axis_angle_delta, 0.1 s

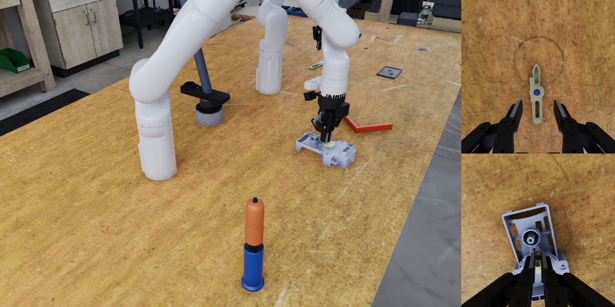R 425 14 66, 1 0 -100, 34 94 0, 8. L 138 703 84, 0 0 -100, 98 -22 0, 50. Camera 752 -1003 692, -46 69 -56, 84 55 -1

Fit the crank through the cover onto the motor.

right position: 0.0 0.0 -0.1; gripper: 0.4
left position: 0.0 0.0 0.0
